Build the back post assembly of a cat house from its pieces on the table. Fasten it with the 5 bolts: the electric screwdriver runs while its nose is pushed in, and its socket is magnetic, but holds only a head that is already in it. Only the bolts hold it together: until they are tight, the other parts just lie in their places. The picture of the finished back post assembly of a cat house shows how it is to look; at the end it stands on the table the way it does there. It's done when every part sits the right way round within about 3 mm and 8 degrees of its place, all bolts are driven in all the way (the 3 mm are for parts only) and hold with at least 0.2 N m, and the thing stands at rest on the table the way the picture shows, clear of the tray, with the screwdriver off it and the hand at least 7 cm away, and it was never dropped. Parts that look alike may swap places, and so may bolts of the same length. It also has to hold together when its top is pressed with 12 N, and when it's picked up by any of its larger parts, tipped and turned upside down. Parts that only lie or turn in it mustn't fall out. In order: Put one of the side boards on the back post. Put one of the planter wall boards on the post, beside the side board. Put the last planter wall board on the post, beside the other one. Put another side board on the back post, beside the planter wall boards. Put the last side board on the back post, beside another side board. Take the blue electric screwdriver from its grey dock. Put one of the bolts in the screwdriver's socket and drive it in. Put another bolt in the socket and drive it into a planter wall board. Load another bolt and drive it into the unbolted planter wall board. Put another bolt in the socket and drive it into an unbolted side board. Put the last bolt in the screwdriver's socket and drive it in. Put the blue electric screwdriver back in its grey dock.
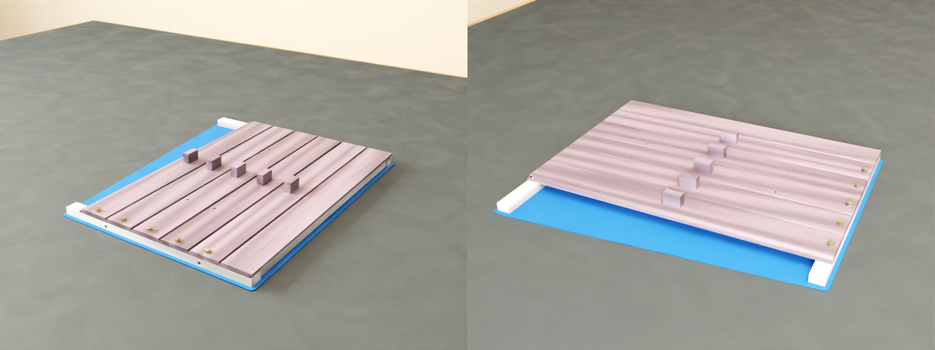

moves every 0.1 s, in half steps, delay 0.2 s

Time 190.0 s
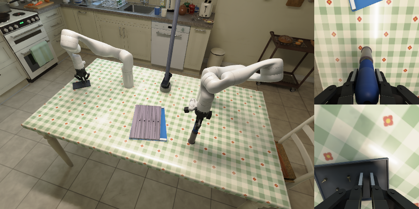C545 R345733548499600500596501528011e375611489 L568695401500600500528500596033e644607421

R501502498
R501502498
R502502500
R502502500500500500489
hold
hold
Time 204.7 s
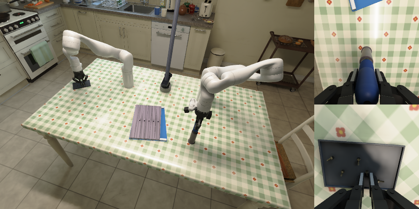C545 R344733540500600500589500545009e380610484 L568695401500600500528500596033e644607421

hold
hold
hold
hold
hold
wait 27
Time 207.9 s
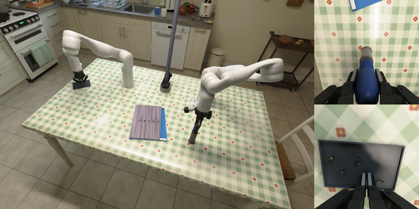C545 R344733540500600500589500545002e380610484 L568695401500600500528500596033e644607421

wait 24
R500494500 L500492502e502502500
R500482500 L500480502
R500456498 L500456502
R503434497500496500500 L498430499
R520426481499480496500 L498408499e492464527
R544436460500458490500 L500396500
R562458443499440486500e570458485 L500394502
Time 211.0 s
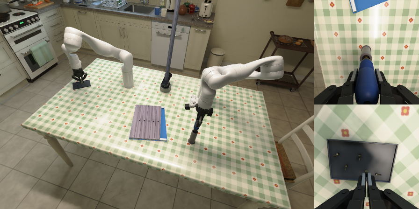C545 R344723539500600499588501548002e387601485 L568684401500600500528500596033e643602425

R572482435498432484500 L500398502
R578498431496428483500 L492412502501500504500e486474518
R577502429493426481500 L481430505502500510500
R576502432491426482500 L473462507505500513500
R578500433487428483500 L469490510506500517500
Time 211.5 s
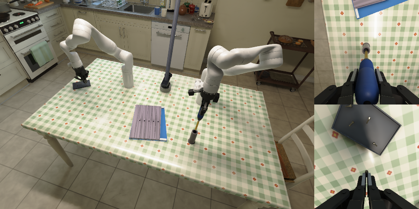C545 R360716524512599500548494587002e404592483 L567659402498600501528500596033e640594431

R578498433485430481500e541476506 L473506509504500516500
R576496432483430482500 L479508507503500512500
R577496429481430482500 L471512509504500516500
R578498431479430483500 L460524514508500523500
R578500431477432481500e524490504 L443536520511500534500e545560472
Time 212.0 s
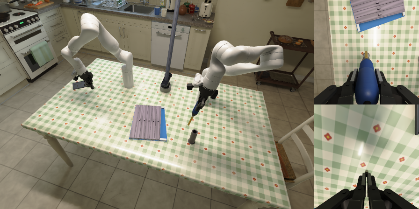C545 R380716505528596501484503599002e415585485 L560657404486599505529500596033e643597429

R576498434477434481500 L430546526513500542500
R576496432473434482500 L421550530514500548500
R574496434470434481500 L415548529514500550500
R572498435468436481500 L418544529514500548500e545616458
R572498433467436482500 L428540526514500546500
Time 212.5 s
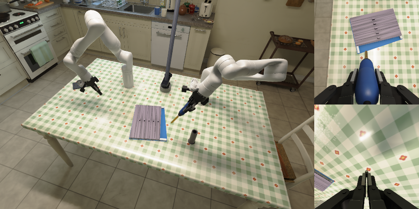C545 R400715486542591503432529568002e420583486 L543668410454588514529499596033e655617421

R572498433464438480500 L440534523512500540500
R572500433464440480500e495512487 L451528518510500533500
R574500432462440481500 L466518513506500523500
R578498433460440479500 L479512507503500514500
R575498438458444480500 L488504503502498508500
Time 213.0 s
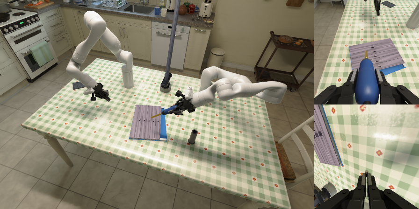C545 R420715468554584505416554509002e420584484 L526678416428566522529499596033e661641413

R575500438456446480500
R576498434453446479500e488522478
R576500432452446479500
R575500430452448479500
R573500430450450480500
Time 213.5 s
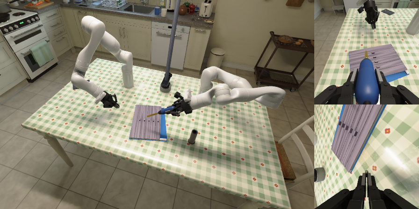C545 R441714451566575506439558446002e417589479 L524679417425562523528500596033e661644413

R568500436452454481500
R564500443454460482500
R554500452461468485500e490530476
R540500461468476487500
R528502470477482491500
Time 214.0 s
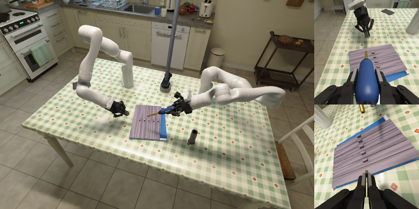C545 R460713435576565507480532407002e414597472 L524679417425562523528500596033e661644413

R517502477484488494500
R511500487490494494500
R505500495495498497500
hold
hold
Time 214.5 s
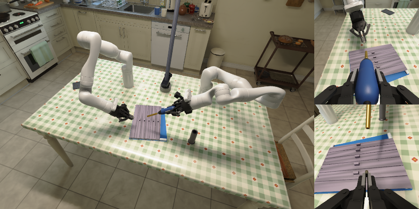C545 R466713429579561506494518402002e412601469 L524679417425562523528500596033e661644413

hold
hold
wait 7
L492500502499500496500
L481502505498500492500
R503508505499500504500 L460504514498498482500
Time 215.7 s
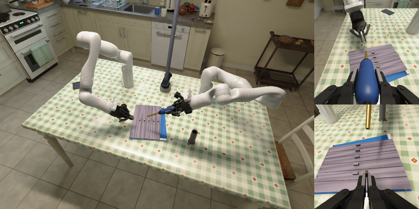C545 R466713429579561506494517402002e412601469 L524679417425563522528499596033e660643413

R507516513500498510500 L447506517495496472500
R524518513501498512500 L441502521494498468500e390392488
R539518507501498512500 L450502514493496473500
R551512498500498508500 L466502511495498481500
R549504488 L477498508495498489500
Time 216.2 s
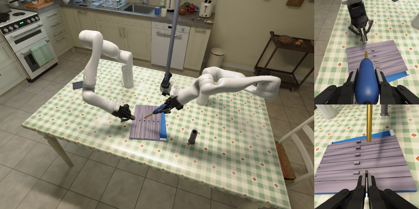C545 R471717431574567507494517402002e418599469 L511681421441579519526497597033e638620410

R534500487 L488496503
R523498492 L497498503
R513500495e514498499
R510498498
R504500499
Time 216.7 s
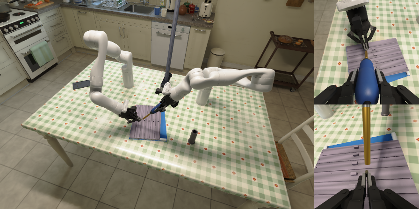C545 R480717428573568507494517402002e423599467 L508681422445582516525497597033e631615411

hold
hold
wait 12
R502498500502498500500
R504496499504494499500
R506494499506492499500
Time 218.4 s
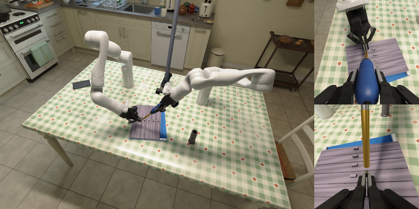C545 R480717428573568507494517402002e424599467 L508681422445582516525497597033e632615411

R504492499
R504492499
R504494499
R504496499
R501496498
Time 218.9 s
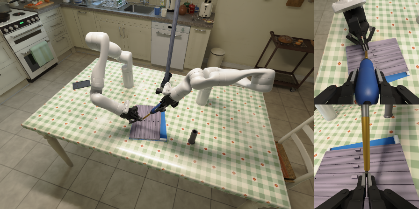C545 R481716428573567512498520402002e425600466 L508681422445582516525497597033e632615411

R500496500498502500500
R500496500496504501500
R500496502494508501500
R500498500494510501500
R500500502494510501500
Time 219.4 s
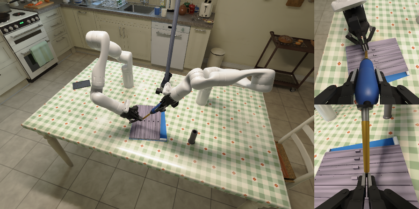C545 R482715428573568510496518402002e425597468 L508681422445582517525497597033e632615410

R500500500494508501500
R500500500494506501500
hold
hold
L500498500500500500500
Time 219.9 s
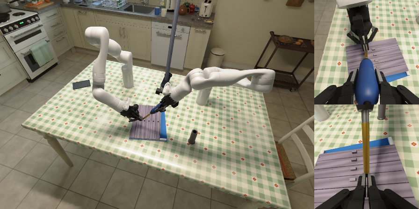C545 R482715428573569501489513401002e424594471 L508681422445582517525497597033e632615410

hold
hold
hold
hold
hold
hold
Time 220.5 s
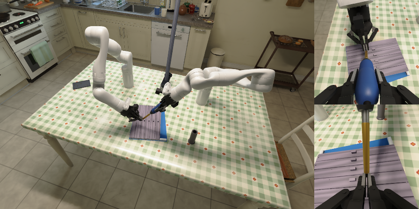C545 R482715428573569501489513401002e424594471 L508681422445582517525497597033e631615410

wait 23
R500500500500502500505
hold
R500500500500500500500
hold
R500500500
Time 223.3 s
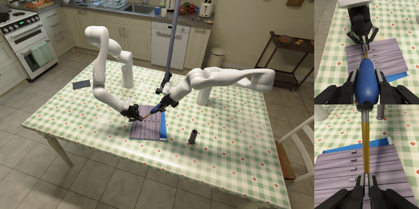C545 R482715428573569500488513402011e424594471 L508681422445582517525497597033e631615410

R492494502
R482484502
R460470504504506501500
R441462513511510503500 L500498500
R425470531524524506500 L496498507500500498500
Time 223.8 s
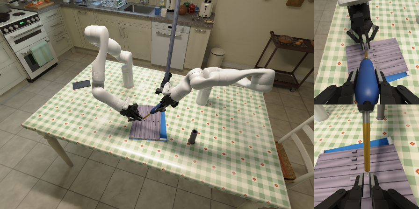C545 R479712428573569500488513402011e423592473 L508681422445582517525497597033e631615410

R420486551540538511500e507468535 L492500516499500494500
R417500564548548513500 L482498537498502490500
R418500568549552515500 L474498554494502485500e434450516
R416502570547554515500 L464496571493502479500
R420498569545556514500 L458494579492500475500
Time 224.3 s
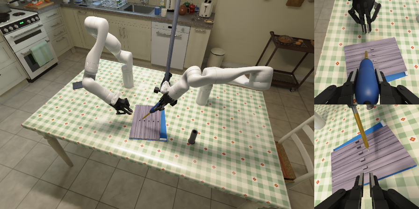C545 R459708439567575500457538418011e423584483 L506681427450585516526497597033e623608412

R418500570545558514500 L455494585492502475500
R416502568545558516500 L453494592491502473500e369446547
R413506571545560516500 L453494592489502474500
R411504574543562516500e510488514 L451492595491502473500
R412504576541564515500 L453494592492502475500
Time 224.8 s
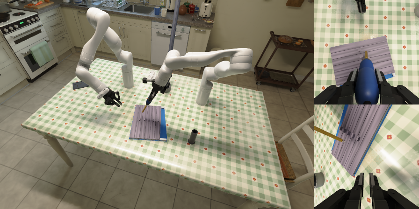C545 R436708457557582499421554471011e424578491 L494680449471595510526498596033e590593424

R415504573539564515500 L454494590492502475500
R414508575539566515500 L457494583492504477500
R414506575537566516500 L461494574493504479500e390516554
R413504573533566517500 L472506552494502485500
R415502571531568515500e495504495 L482520533498500490500
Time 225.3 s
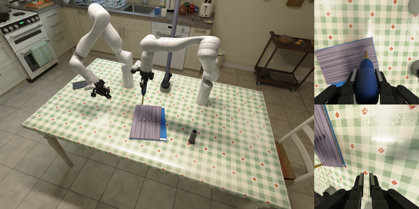C545 R413710477545589499418542539011e423576494 L483679472495600503528498596033e557592439

R413502571531570515500 L491528515499500496500
R413502571529570516500 L497524505
R411504572527570516500 L499514502
R411506574524570515500 L500512500
R414506575522572515500 L502508500
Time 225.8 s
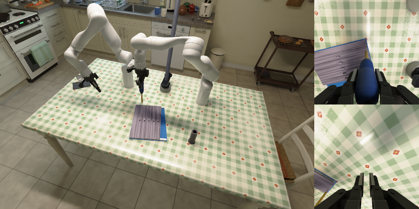C545 R390710497533595498456517588011e419578493 L479684478501600501528499596033e548595442

R416504575520572516500e462526479 L502508500
R415502573518572516500 L501506498
R413502573516572515500
R415502573514574515500
R415504571512574516500
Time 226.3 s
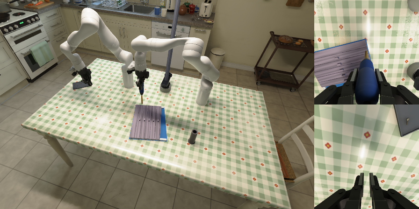C545 R368711517519598499520497598011e408585489 L479687478501600501528499596033e548596441

R416504570508574515500e439540495
R415504571506574515500
R419510565506568515500
R428520557503560514500
R449532542502544510500
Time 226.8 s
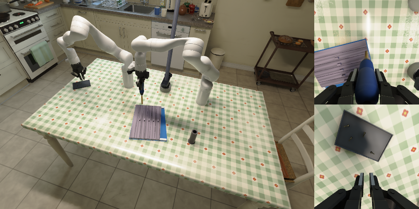C545 R346712536506600499578496563011e391595489 L479687478501600501528499596033e549596441

R473544525501524506500
R493546506
R500534502
R500518498
hold
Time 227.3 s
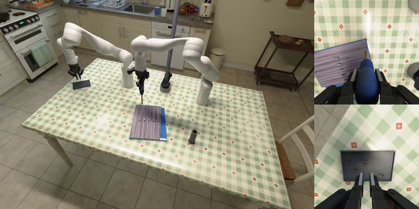C545 R338721544500600500592500540011e381603490 L479687478501600501528499596033e549596441

hold
hold
hold
hold
hold
hold
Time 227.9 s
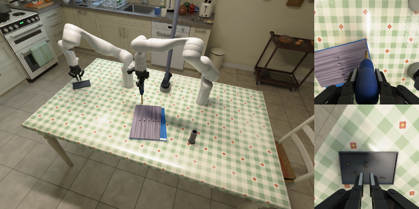C545 R338722543500600500592500540011e381603490 L479687478501600501528499596033e548596441

hold
hold
hold
hold
hold
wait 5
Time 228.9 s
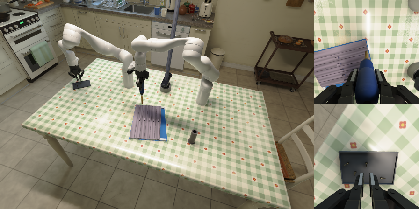C545 R338722543500600500592500540011e381603490 L479687478501600501528499596033e549596441

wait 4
L500500502
L500504502
L502506501
L502506501
L500504500
L500504500
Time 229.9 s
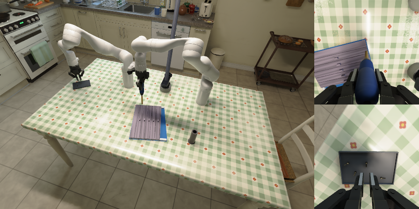C545 R338722543500600500592500540011e381603490 L480688478501600501529499596033e548596441

L500504500
L500504500
L500504500
hold
L498502500
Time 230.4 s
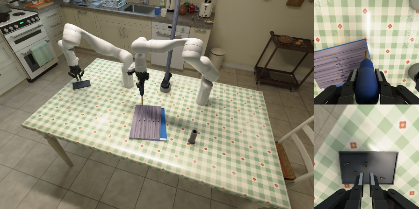C545 R338722543500600500592500540011e381603490 L480689478501600501528499596033e548596441

hold
hold
hold
hold
hold
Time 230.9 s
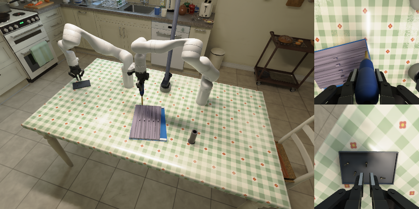C545 R338722543500600500592500540011e381603490 L479690478501600501528499596033e548597441

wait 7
L500506500
L500510500
L502512500
L502514500
L502512500
L500508500
L500512500
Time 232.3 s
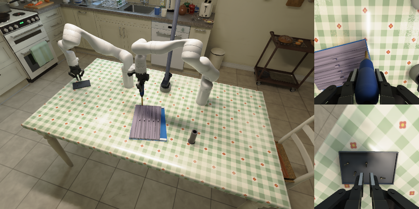C545 R338722543500600500592500540011e381603490 L480692478500600501528499596033e548597441

L500512500
hold
hold
L502510500
hold
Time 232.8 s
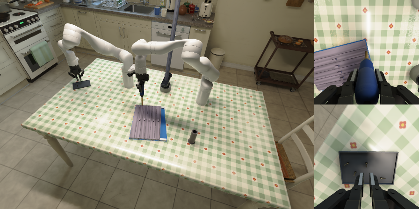C545 R338722543500600500592500540011e381603490 L479692478501600501528499596033e547597441

hold
L500510500
hold
hold
hold
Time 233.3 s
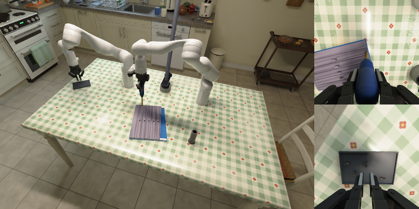C545 R338722543500600500592500540011e381603490 L479693478501600501528499596033e547597441

hold
hold
hold
L500510502
hold
